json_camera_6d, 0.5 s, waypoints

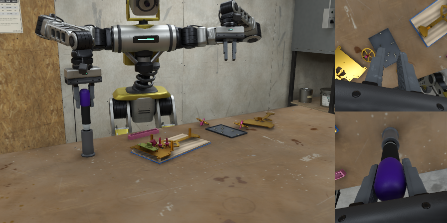R -277 -26 1161, -1 96 28, -89 12 -45, 34. L 248 -217 1382, -1 98 -18, -100 0 4, 20. Base. Camera 450, -1 -97 -25
{"right": {"position": [-0.277, -0.026, 1.161], "rotation": [0.465, 0.257, -0.847, -0.885, 0.122, -0.449], "gripper": 0.034}, "left": {"position": [0.248, -0.217, 1.382], "rotation": [-0.036, -0.182, -0.983, -0.999, -0.005, 0.038], "gripper": 0.020}, "base": [0.000, 0.000, 0.000]}

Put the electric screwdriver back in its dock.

{"right": {"position": [-0.278, -0.015, 1.163], "rotation": [0.465, 0.256, -0.847, -0.885, 0.123, -0.449], "gripper": 0.000}, "left": {"position": [0.248, -0.217, 1.383], "rotation": [-0.036, -0.183, -0.983, -0.999, -0.005, 0.038], "gripper": 0.020}, "base": [0.000, 0.000, 0.000]}
